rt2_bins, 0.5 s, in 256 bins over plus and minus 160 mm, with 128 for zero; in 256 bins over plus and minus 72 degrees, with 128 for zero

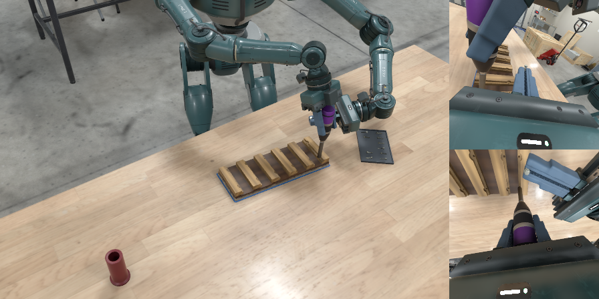R 572 141 145, 36 19 -91, -46 89 0, 36. L 495 136 107, -8 -98 -16, -99 6 14, 2. Base. Camera 1403 -338 949, -70 16 -70, 22 98 1

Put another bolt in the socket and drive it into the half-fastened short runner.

0 128 128 127 128 128 128 255 127 123 130 121 118 127 243 128 128 128
